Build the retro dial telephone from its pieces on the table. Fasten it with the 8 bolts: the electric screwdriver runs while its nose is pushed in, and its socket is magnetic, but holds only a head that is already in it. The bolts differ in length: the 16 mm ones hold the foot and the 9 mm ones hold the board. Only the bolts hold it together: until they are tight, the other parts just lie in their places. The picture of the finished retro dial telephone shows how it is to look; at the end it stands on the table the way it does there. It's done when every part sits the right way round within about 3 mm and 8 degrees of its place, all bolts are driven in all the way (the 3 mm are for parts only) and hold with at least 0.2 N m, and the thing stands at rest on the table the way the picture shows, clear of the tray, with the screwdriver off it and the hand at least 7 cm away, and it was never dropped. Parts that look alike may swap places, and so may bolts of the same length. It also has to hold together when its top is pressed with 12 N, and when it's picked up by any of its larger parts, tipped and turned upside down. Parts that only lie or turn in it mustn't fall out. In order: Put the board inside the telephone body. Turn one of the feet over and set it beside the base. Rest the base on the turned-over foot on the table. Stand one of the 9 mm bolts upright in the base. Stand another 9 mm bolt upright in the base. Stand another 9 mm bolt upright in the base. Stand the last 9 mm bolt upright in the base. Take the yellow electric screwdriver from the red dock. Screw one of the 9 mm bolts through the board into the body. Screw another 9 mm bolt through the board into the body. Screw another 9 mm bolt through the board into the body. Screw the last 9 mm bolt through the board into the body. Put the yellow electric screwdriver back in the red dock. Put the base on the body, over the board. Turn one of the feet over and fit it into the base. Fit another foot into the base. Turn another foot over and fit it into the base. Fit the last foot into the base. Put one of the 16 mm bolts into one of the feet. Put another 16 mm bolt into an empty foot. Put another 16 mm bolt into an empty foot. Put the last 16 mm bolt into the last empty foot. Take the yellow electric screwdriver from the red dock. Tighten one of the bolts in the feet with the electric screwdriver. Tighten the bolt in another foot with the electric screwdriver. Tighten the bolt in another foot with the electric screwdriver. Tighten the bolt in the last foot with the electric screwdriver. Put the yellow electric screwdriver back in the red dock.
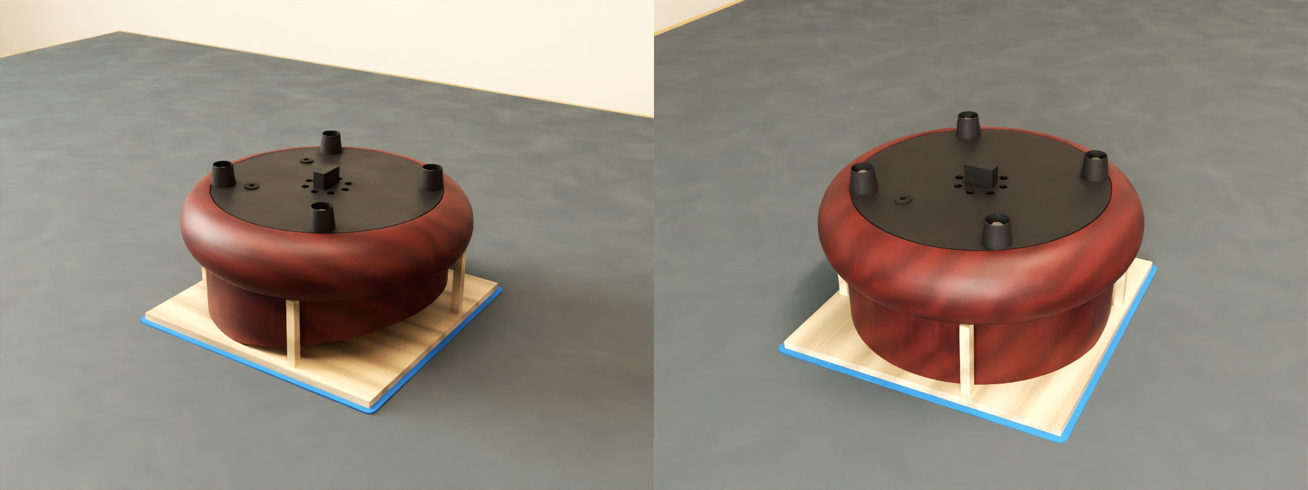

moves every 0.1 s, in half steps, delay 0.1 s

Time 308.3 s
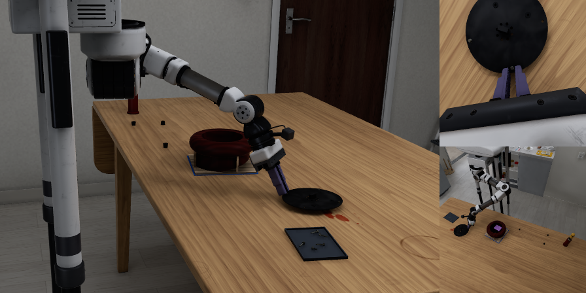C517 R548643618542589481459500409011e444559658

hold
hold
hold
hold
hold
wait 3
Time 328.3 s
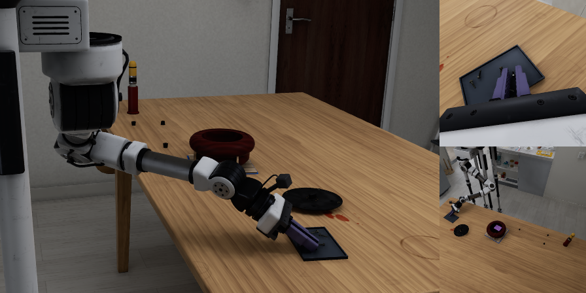C517 R558644543581556483480500402012e425601583

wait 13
R500500500500500500494
hold
hold
hold
hold
hold
R500500500500500500497
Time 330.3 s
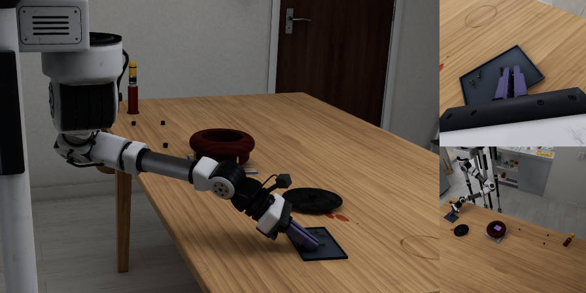C517 R557644543581556483480500402006e425601583

hold
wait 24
R500498500
R500492500
R500482500e503484508
R500468497
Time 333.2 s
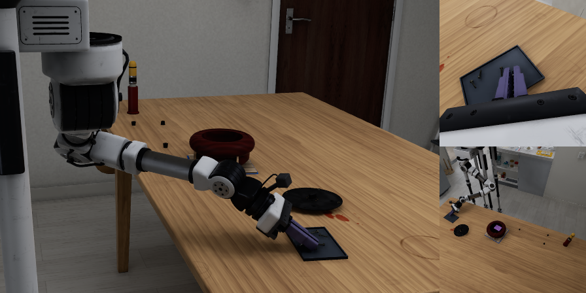C517 R557642543581556484480500402006e425600584

R501458498
R502454501
R502458501
R500470500
R501482498
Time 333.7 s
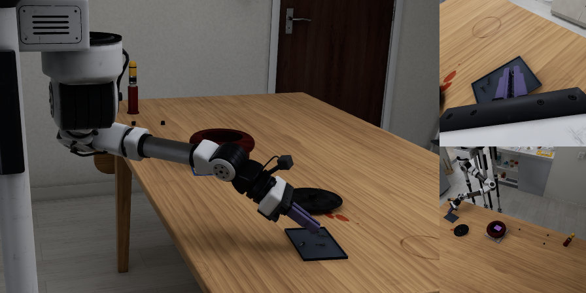C517 R558632543581556484480500402006e426594587

R500492500
R500498500
hold
hold
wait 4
B501503500
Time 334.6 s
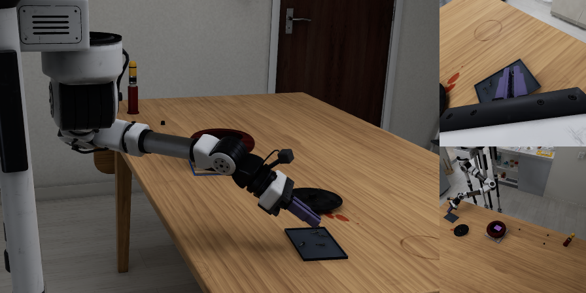C517 R558630543581556483480500402006e426594587

B503508500
B506515500
B508521500
B510526500
B512531500
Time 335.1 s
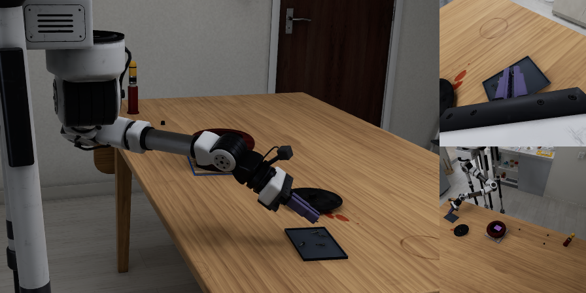C517 R558630552581556484480500402006e426594596

B514535501
B515538501
B516540500
B517542500
B517542500
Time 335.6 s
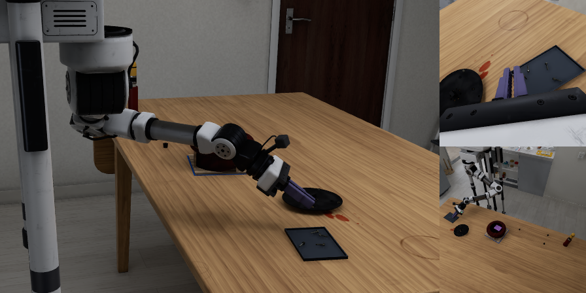C517 R559630574581556484480500402006e427594618

B516541500
B515539500
B514537501
B513534501
B512529500
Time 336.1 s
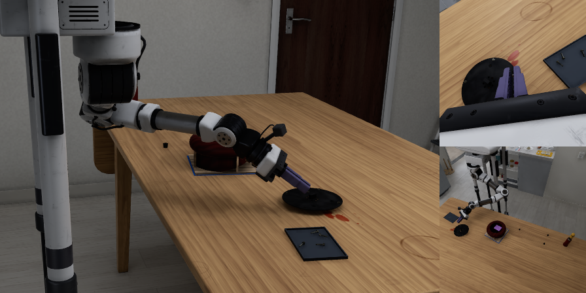C517 R559630597581556484480500402006e427594640

B510524500
B507518500
B504512500
B502506500
hold
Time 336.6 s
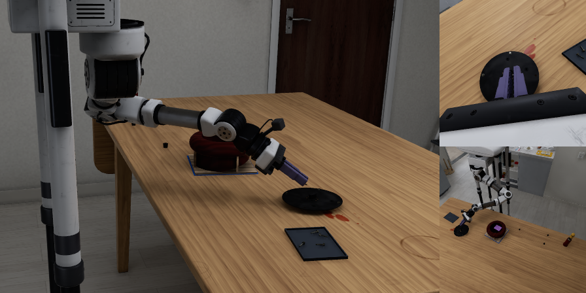C517 R560630606582556484480500402006e428594649

hold
hold
hold
hold
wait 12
R500500500500500503500
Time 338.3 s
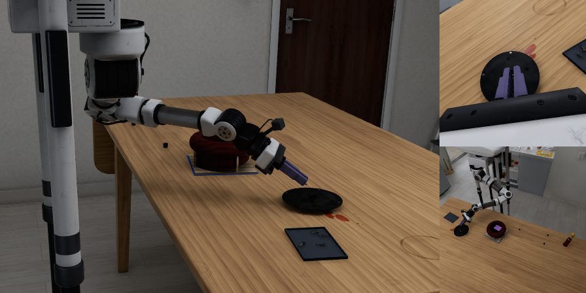C517 R560630606582556484480500402006e428594649

R500502497502500507500
R501504493503500515500
R502506491503500524500
R502508491506498529500
R501510490508498533500
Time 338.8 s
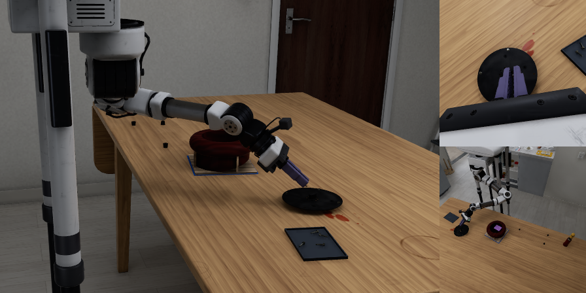C517 R560632605571569486481500402006e437587654

R499510486508500536500
R500510484507500538500
R502510486508498536500
R500510487508498536500
R500508487507498535500
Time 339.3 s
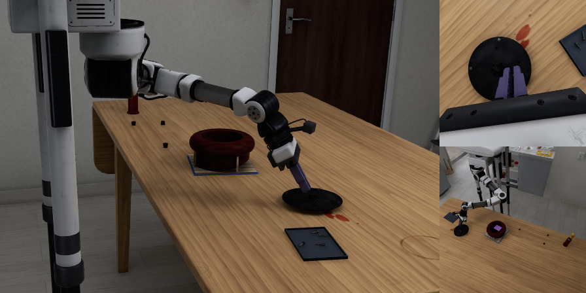C517 R560634601545589492482501402006e459575657

R500506487506500536500
R500506487507500538500
R499506489508498536500
R499506489507498535500
R499506489506500536500
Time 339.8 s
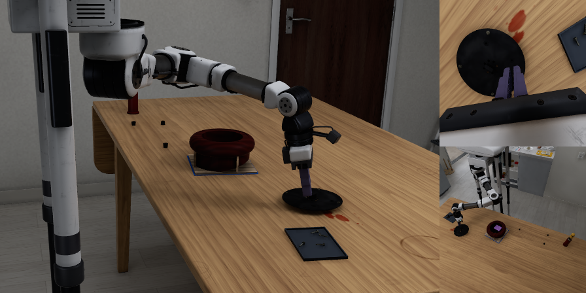C517 R560636598513599498483500401006e480567653

R499504489507500538500
R499504489508498536500
R499504489507498532500
R499506489505500531500
R499512492504500522500
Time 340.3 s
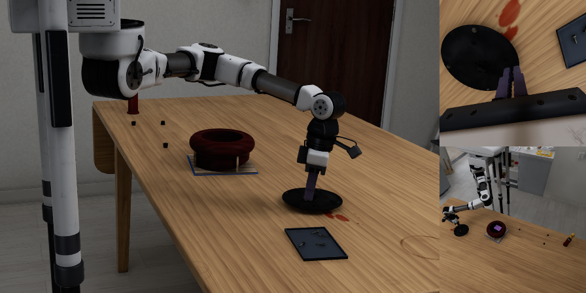C517 R560638595482598503484500401006e497564644

R501520496
R500518500500500503500
hold
hold
hold
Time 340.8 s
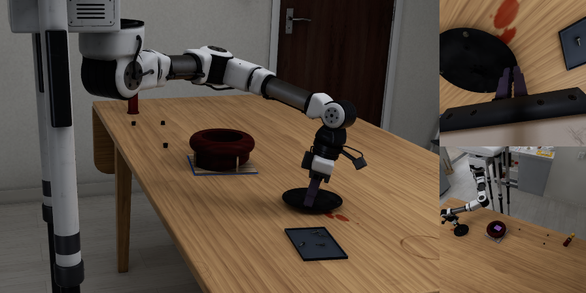C517 R560641594477597504484500401006e500566642

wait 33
R498502499
R497504497
R496504499
hold
hold
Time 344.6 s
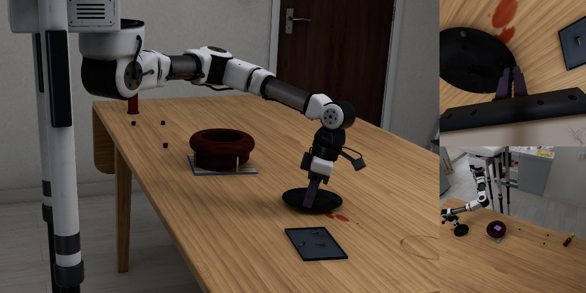C517 R559641594477597504484500401006e500566642

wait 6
R501502498
R501504498
R500506500
R500504500
R500502500
hold
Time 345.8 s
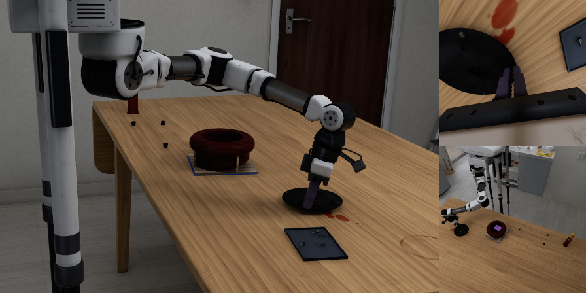C517 R560642594477597504484500401006e500566642

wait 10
R500500500500500500505
hold
hold
hold
hold
hold
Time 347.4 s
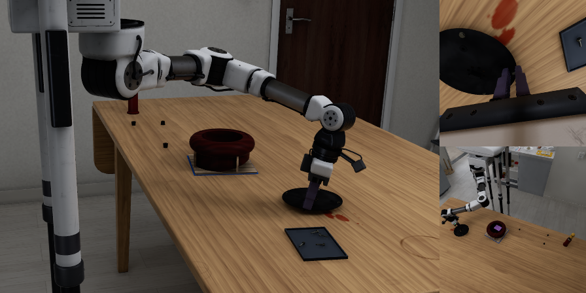C517 R560642594477597504484500401011e500566642

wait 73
R500494500
R499486502
R499470502
R499454502
R500436500
R500424500
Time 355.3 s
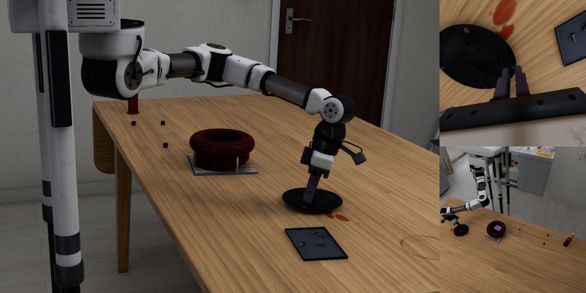C517 R559635594477597504484500401011e499561643

R500424500
R501436498
R501454498
R501470498
R500484500
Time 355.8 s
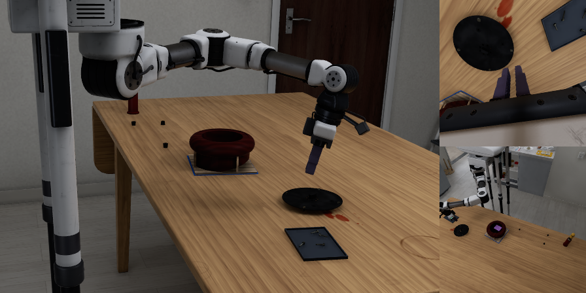C517 R560618594477597504484500401011e499553643

hold
hold
R500500500
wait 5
B500502500
B500506500
